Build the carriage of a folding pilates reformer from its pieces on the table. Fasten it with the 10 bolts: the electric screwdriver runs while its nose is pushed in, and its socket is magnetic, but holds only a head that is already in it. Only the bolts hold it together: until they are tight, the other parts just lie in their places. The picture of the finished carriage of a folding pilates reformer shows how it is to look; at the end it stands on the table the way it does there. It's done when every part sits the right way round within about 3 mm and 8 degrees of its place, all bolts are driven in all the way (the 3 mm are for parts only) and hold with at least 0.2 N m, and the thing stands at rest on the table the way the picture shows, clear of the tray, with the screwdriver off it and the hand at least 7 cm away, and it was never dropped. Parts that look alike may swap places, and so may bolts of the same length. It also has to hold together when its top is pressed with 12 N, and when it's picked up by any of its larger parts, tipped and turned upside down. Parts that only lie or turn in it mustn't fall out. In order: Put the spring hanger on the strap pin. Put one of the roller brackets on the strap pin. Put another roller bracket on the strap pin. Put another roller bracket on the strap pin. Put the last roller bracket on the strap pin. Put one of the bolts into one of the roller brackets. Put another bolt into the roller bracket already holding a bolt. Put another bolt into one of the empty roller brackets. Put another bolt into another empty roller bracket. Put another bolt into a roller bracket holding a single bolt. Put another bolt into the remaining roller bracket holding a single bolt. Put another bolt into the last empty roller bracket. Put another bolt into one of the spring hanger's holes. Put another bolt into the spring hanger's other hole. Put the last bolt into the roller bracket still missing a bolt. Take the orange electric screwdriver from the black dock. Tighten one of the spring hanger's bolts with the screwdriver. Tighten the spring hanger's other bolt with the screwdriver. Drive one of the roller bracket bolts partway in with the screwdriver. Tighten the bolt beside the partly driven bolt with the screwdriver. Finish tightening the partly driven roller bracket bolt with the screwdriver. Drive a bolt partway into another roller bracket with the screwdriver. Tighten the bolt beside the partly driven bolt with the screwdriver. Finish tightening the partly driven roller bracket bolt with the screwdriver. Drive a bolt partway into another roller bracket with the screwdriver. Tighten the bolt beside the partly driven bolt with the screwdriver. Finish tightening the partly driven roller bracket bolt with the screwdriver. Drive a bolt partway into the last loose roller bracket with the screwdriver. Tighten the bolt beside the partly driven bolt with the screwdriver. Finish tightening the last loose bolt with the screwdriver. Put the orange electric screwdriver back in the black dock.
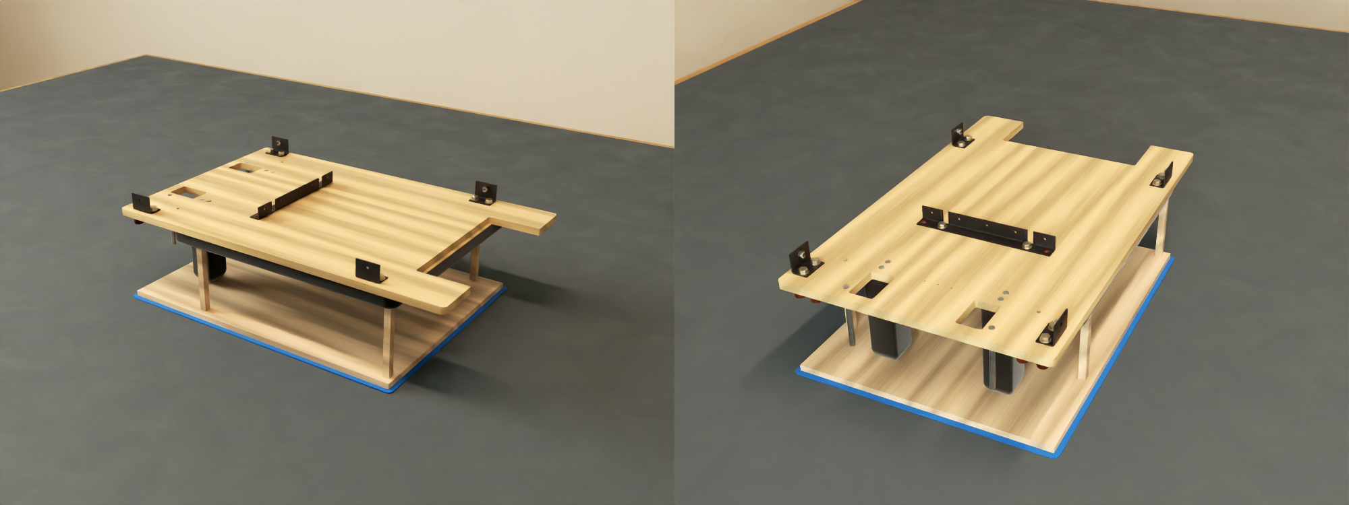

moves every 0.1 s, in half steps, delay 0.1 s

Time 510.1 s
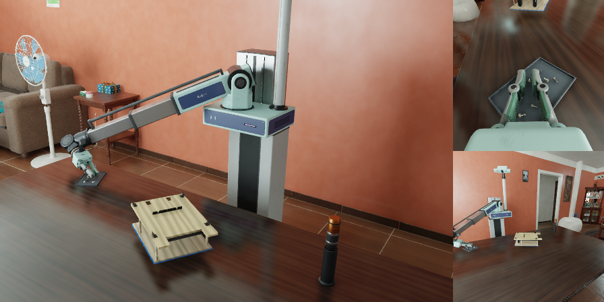C520 R356691690564535432427500431011e342662732

R500508498
R500508500
R500508500
R500508500
R500506500
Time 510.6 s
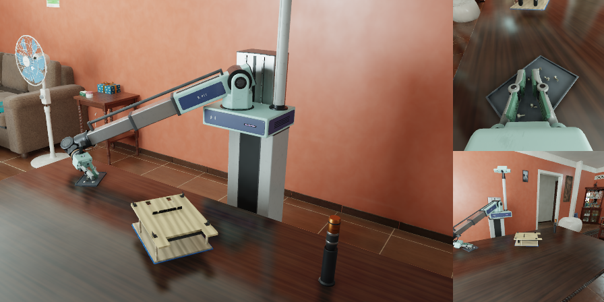C520 R356693690565535432428500431011e342664731

R500506500
R500500500
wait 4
R500500500500500500489
hold
hold
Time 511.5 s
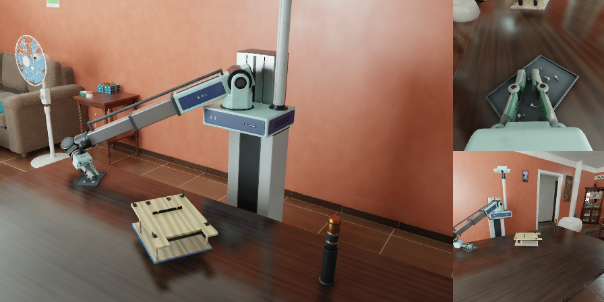C520 R356693690565535432428500431006e342664731

hold
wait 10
R500498500
R500494498
R505486493501500504500
R512476482502498509500
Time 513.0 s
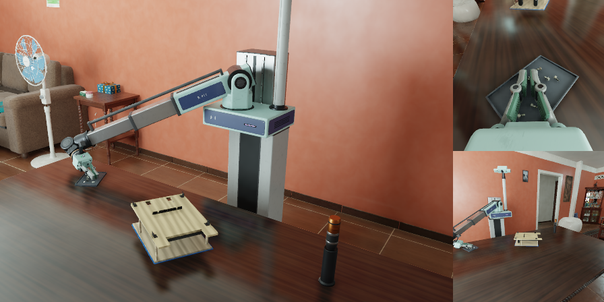C520 R356692689565535432428500431006e342663731

R523466464507496518500
R535458444509496526500
R549452424512494533500
R560450410513492537500
R565454402515492538500
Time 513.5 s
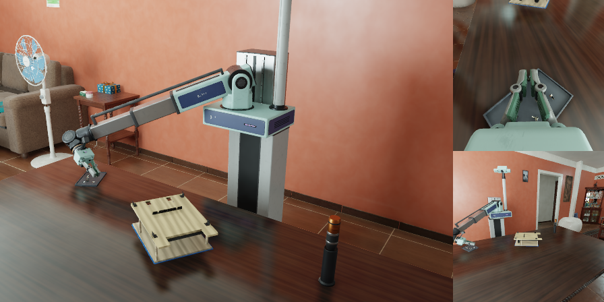C520 R361686682561546435430494429006e349652723

R565460402513490537500
R568466401514490535500
R570466399516490536500
R573468394516488536500
R574468390518488536500
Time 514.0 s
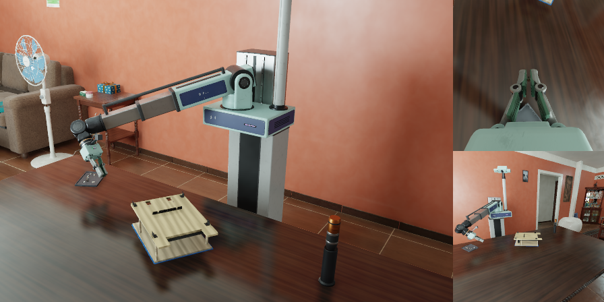C520 R374678662551566445438485423006e368634702

R572470389518486536500
R571470393516486534500
R571468393516486534500
R573468392518486534500
R576470388520484534500
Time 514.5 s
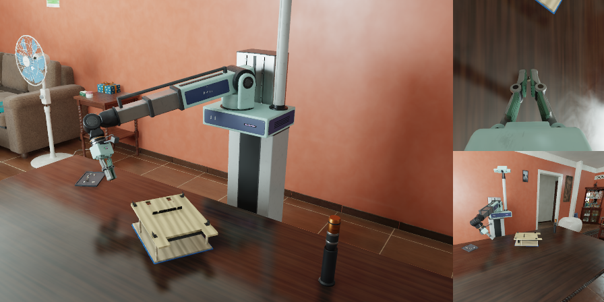C520 R391671639536584460451480415006e393618672

R576472388520482534500
R574476390520482532500
R571478395519484530500
R571480395519484528500
R571480393521482528500
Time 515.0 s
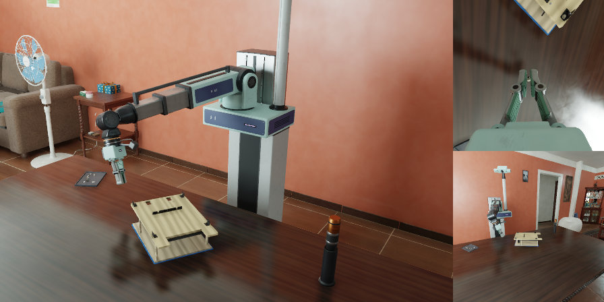C520 R406666617519595476466483407006e414609647

R572482389523482529500
R572486389525480529500
R568494401523482527500
R557498415522484523500
R543502437519486518500
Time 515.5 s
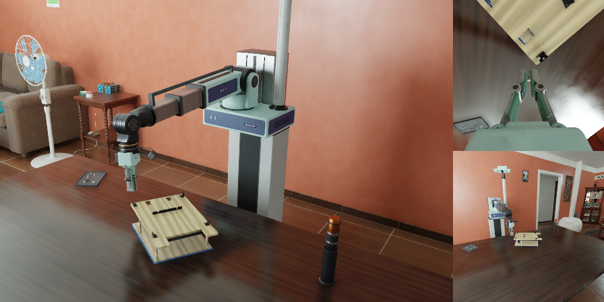C520 R420664596501600493481493402006e434605620

R529504455515490515500
R518504471
R509502485505496505500
hold
hold
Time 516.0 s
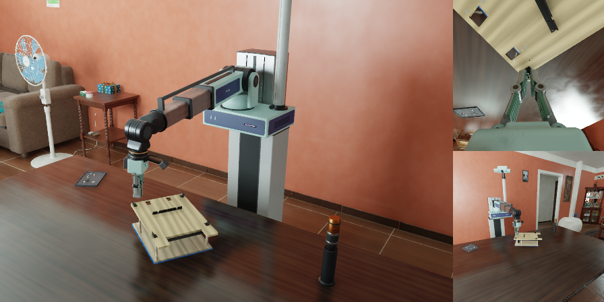C520 R425664589493600501487500401006e440605611

hold
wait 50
R500502500
R500514500500498498500
R500528500500496498500
R498536500501494496500
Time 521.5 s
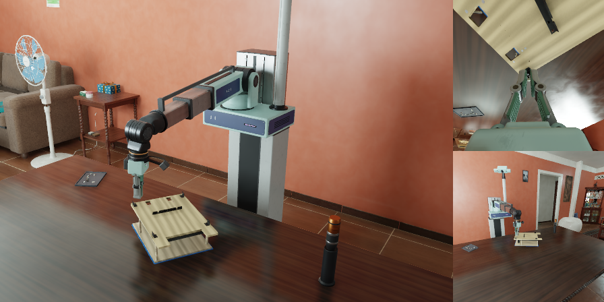C520 R425666589494600501488500401006e440607611

R498536502501494496500
R498528502
R500520500
hold
hold
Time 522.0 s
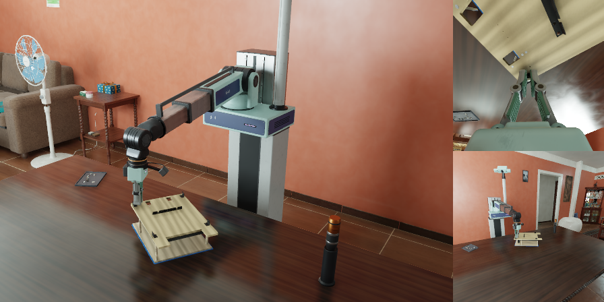C520 R425671589495600501490501400006e439611610

R500502500
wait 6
R500502500500500502500
R500504500
hold
R500504500
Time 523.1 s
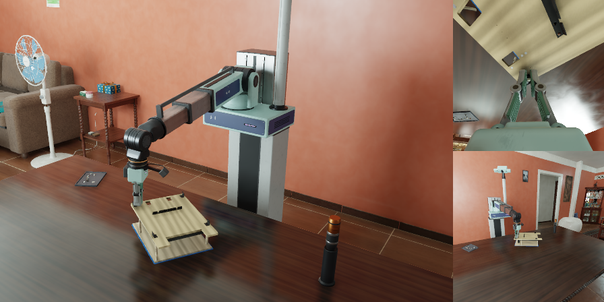C520 R425672589495600501490501400006e439612611

R500504500
R500504500
R500504500
R500504500
R500504500
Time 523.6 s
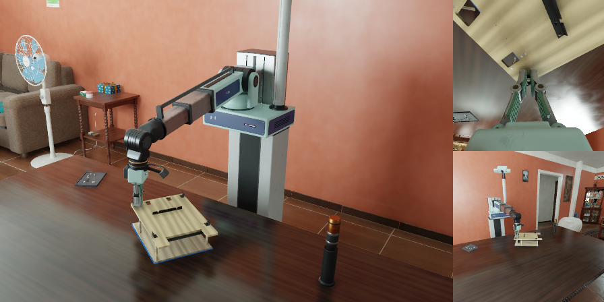C520 R425673589495600501490501400006e439612611

R500504500500500498500
R500504500
R500504500
R500504500500500500500
R500504500500500502500
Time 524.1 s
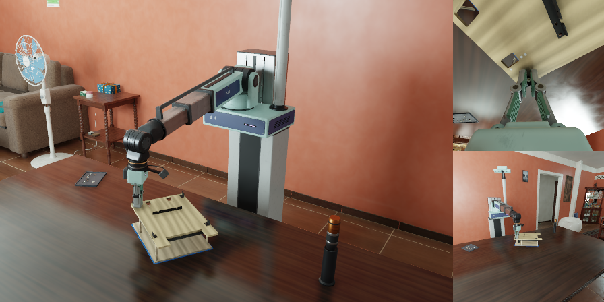C520 R425673589495600501490501400006e439613610

hold
R500504500
hold
hold
hold
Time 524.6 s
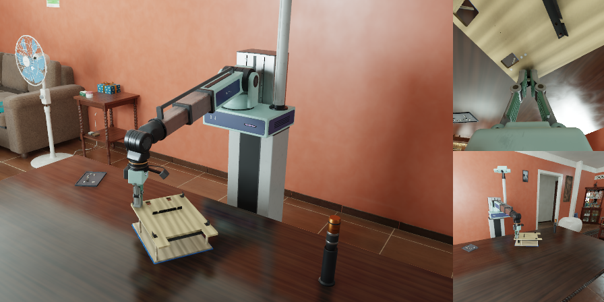C520 R425673589494600501490500400006e439613610

hold
hold
hold
hold
hold
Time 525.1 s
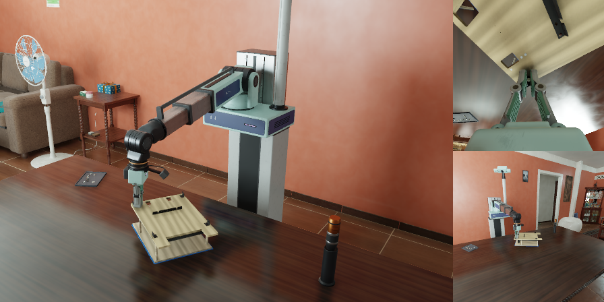C520 R425673589494600501490500400006e439613610

hold
hold
R500502500502500502500
hold
R500504500
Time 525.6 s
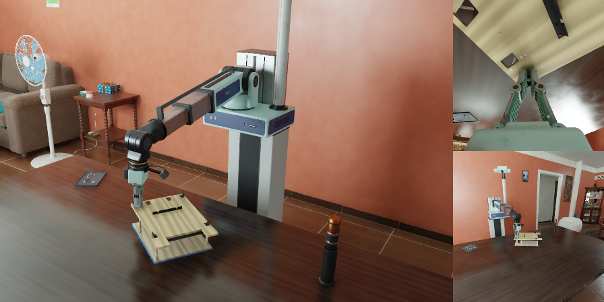C520 R425673589494600501491501400006e440613610

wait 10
R498502500
R498502500502500500500
hold
hold
hold
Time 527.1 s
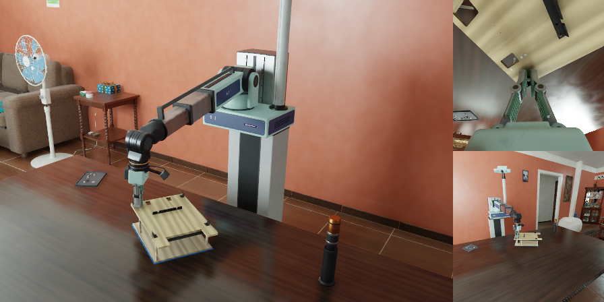C520 R425673589493600502491502400006e440613610

R500504500
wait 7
R498504502500500500514
R498504500500500500505
hold
hold
R500502500
R500500500
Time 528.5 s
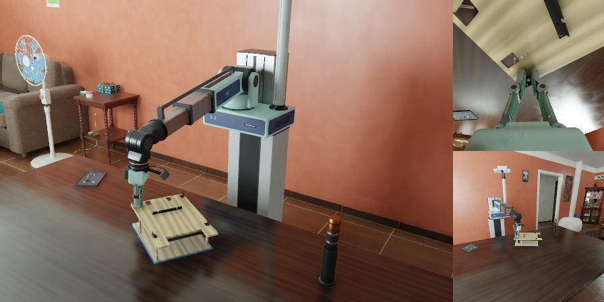C520 R425674589493600502491502400011e440613610

R500496500
R500484500
R500468500
R500448500
R500436500
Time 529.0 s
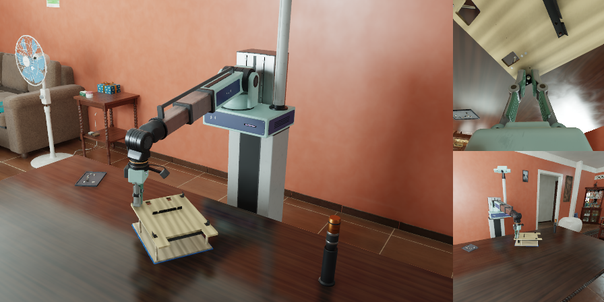C520 R425671589493600502491502400011e440610610

R500440500
R500454500
hold
hold
R500496500
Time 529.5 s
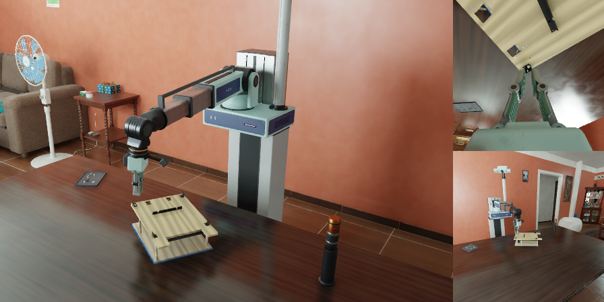C520 R425661589493600502491502400011e440602610

hold
hold
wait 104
R495498505500498500500
R490496512500494500500
R478496528500486500500
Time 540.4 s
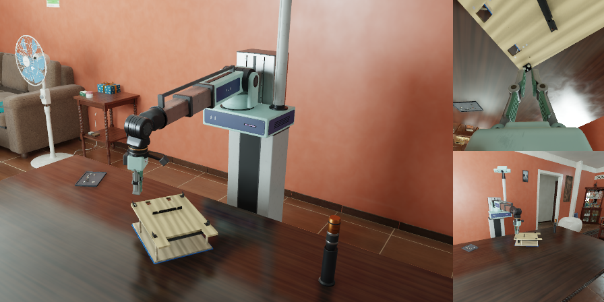C520 R425661589493600502491502400011e440602610

R467496547500478498500
R452500568500470498500
R438506588502464498500
R428514600502462498500
R421520607502460498500
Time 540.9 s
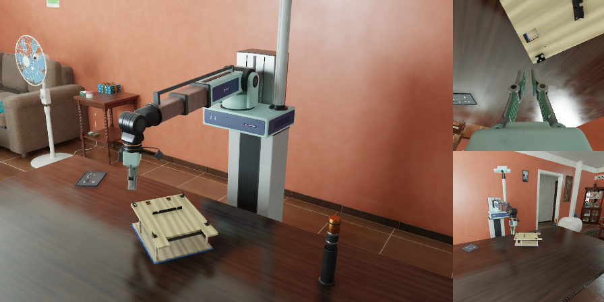C520 R416661601493600502509502400011e431602623

R419524605502460498500
R422524601502462498500
R424526602502464498500
R423528605500464498500
R420532609500462498500
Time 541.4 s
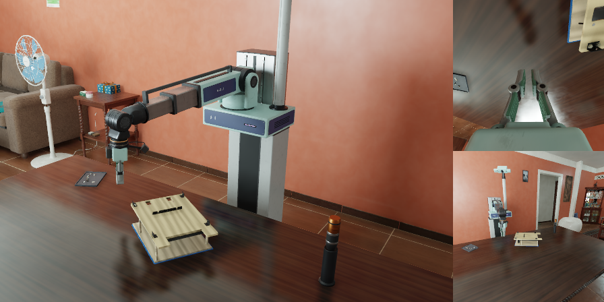C520 R401665619495600501533503406011e420606638

R418532609500462498500
R418534609502462498500
R416534608502462498500
R419534607502462498500
R421534603500464498500
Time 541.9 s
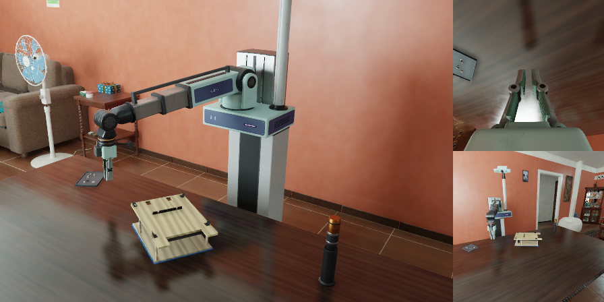C520 R383672643497600500558502419011e402612660

R424536602500464498500
R425538604500462498500
R425542604500462498500
R425544604500460498500
R431542593500462500500
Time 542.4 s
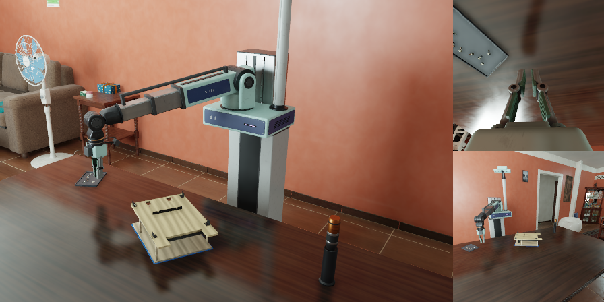C520 R367680663499600499577501437011e387619678

R440538578500466500500
R456534559502474500500
R470528541502480500500
R483518523
hold
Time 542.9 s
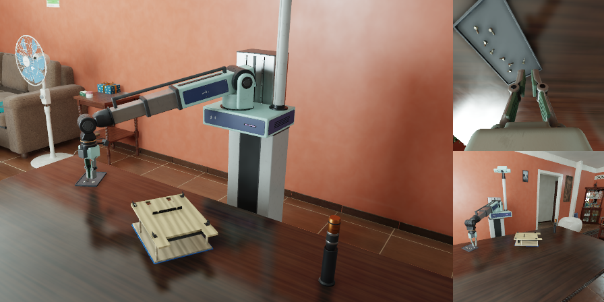C520 R357687677499600499589500454011e379625687

R497504506
hold
hold
R500500500
hold
hold
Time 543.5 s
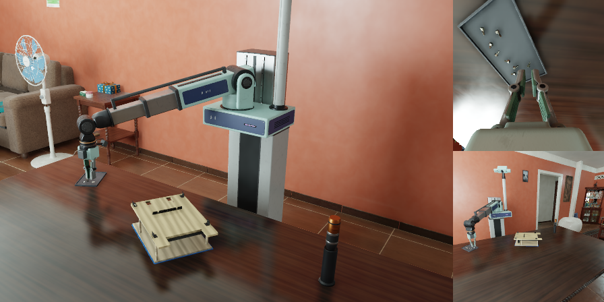C520 R357688678499600500589501455011e379625688

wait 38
R500502500
R500504500
R500508500
R500510500
R500512500
R500514500
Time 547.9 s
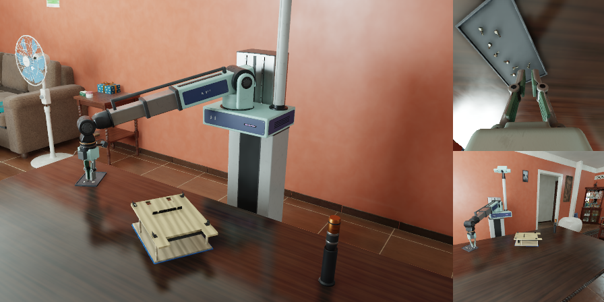C520 R357689678499600500589501455011e379626688

R500514500
R500514498
R498514498
R498514500
R498512500
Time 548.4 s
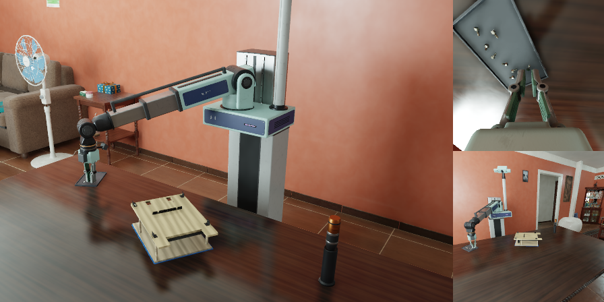C520 R356692677499600500589501455011e378628687

R500510500
R500508500
R500506500
R500506500
R500506500
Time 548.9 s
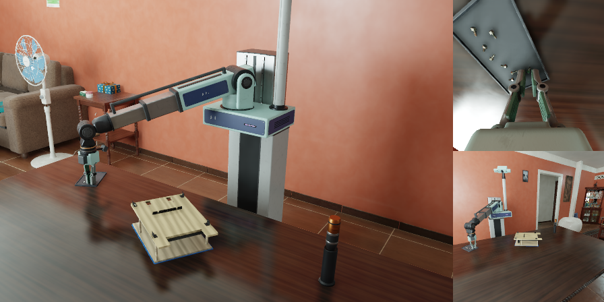C520 R356694677499600500589501455011e378630687

R500508500
R500500500
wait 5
R500500500500500500494
R500500500500500500494
R500500500500500500489
hold
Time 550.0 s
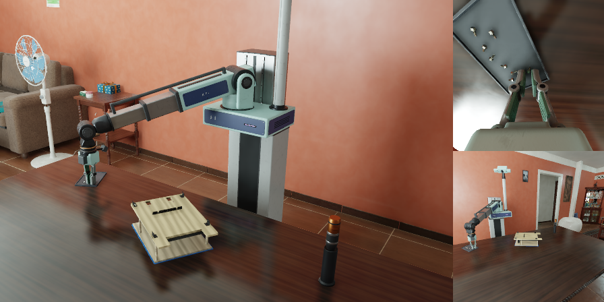C520 R356694677499600500589501455006e378630687

hold
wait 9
R500498500
R500494500500498500500
R500488500500486500500
R500486500500468500500
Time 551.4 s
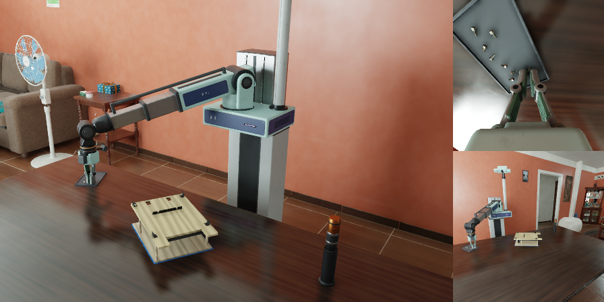C520 R356693677499600500590501455006e378630687

R500486500500440500500
R498490500500410500500
R498494500500386500500
R500498500500374500500
R500500500500372500500
